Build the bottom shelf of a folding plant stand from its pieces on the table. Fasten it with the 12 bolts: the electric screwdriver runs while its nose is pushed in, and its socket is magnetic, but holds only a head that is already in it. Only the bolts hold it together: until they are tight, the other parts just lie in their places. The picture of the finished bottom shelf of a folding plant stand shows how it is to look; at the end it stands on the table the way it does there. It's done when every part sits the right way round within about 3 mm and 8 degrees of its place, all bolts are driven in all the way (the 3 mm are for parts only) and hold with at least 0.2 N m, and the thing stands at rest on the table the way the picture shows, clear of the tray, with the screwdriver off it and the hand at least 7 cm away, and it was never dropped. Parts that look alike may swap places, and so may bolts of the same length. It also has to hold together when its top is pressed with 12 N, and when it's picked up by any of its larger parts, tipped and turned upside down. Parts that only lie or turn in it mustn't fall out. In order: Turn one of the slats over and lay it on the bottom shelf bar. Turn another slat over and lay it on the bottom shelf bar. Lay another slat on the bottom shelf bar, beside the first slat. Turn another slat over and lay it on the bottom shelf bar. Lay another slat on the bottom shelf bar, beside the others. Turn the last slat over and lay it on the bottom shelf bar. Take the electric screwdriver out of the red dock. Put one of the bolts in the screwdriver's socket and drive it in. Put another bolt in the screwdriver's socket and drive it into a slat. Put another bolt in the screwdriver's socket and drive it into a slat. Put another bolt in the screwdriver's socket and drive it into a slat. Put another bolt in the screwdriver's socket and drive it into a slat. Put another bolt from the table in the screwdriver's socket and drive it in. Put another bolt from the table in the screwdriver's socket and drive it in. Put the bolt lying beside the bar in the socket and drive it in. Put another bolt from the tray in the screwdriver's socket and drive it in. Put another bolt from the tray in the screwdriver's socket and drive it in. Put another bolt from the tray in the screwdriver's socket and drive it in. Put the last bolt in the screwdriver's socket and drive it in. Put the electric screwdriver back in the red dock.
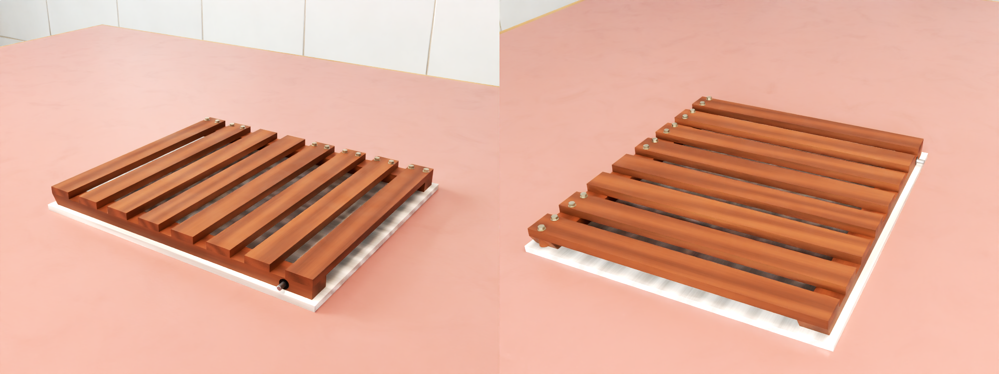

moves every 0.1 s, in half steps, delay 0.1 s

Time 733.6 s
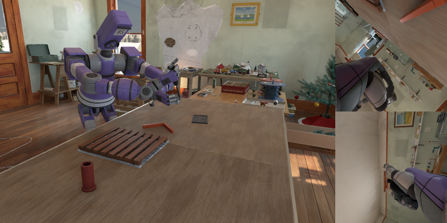C516 R511531568539442572580484443000t568594579i521535578m505530566r489531565e401557555 L519578567598488516482482597000t518460606i519449608m507455563r490457556e502568646

L504498502
hold
L500500502500498500500
L498500502
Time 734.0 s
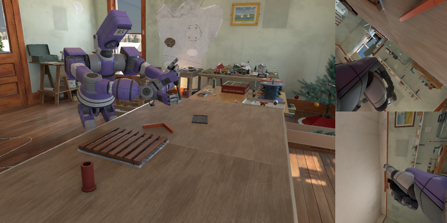C516 R511531568539442572580483443000t568594579i521534578m505530566r489531565e401558556 L520578567598488517481482596000t518460606i519449608m507455563r490457556e502568646

L496500500
hold
hold
hold
L500498500498500500500
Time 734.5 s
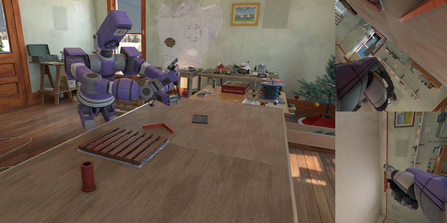C516 R511531568539442571580484443000t568594579i521535578m505530566r489531565e401558556 L519578567598488518480482596000t518460606i519449608m507455563r490457556e502569646

hold
hold
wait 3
L500500502502506502500
L500500502506514502500e514486521
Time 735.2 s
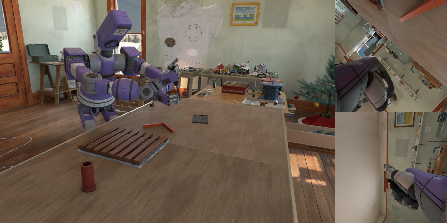C516 R511531568539442571580484443000t568594579i521535578m505530566r489531565e401558555 L519578567598488518480483596000t518460606i519449608m507455563r490457556e502569646

L498498504506520504500
L498498502506522506500
L500498502508524507500
L500498502508526507500
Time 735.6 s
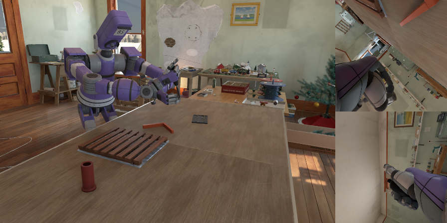C516 R511531568539442571580484443000t568594579i521535578m505530566r489531565e401558555 L519578567599490507491479597000t518460606i519448608m507455563r490457556e505566652

L500500504506522506500
L502500502506516504500
L502500502504510502500
hold
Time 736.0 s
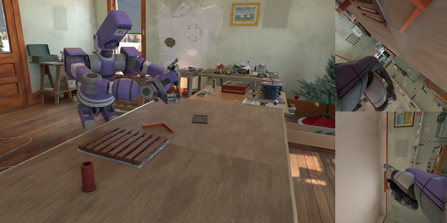C516 R511531568539442571580484443000t568594579i521535578m505530566r489531565e401558555 L519578567599494488510474596000t518460606i519448608m507455563r490457556e508563660

L500500500
hold
hold
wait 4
L502502500500498500500
